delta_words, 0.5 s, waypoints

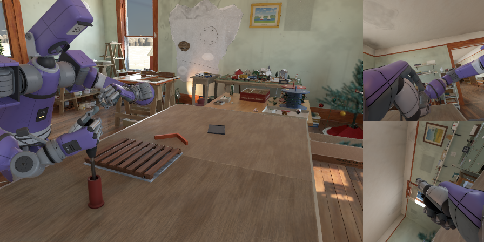R -235 212 718, 36 -35 87, 89 -16 -43, 0, tips 67 95 80, 21 35 76, 5 29 62, -11 26 57. L -302 224 926, -65 53 -54, 4 73 68, 3, tips 18 -34 106, 18 -60 108, 6 -43 73, -10 -40 66. Base. Camera 1237, 1 29 96, 100 -2 0

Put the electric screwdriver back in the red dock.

R right 1 down 55 near 1 tipaway 0t497501500i500500497m500501498r499502498 L right 0 tipaway 0 open 1t500500500i500500500m500500500r500500500 B500500500
